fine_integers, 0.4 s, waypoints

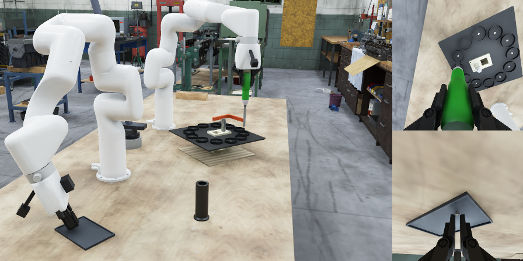R 98 -716 37, 35 17 -92, -42 91 0, 7. L 508 38 326, 1 0 -100, -93 -37 -1, 34. Camera 630 -1581 596, -19 94 -29, 98 21 2
9826,-71551,3658,-5934,26838,1255,721,50758,3764,32645,-25892,17651,-69,3384

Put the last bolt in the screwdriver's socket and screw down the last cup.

10559,-71195,4658,-6571,28554,790,893,50742,3748,32767,-25795,17811,-111,0
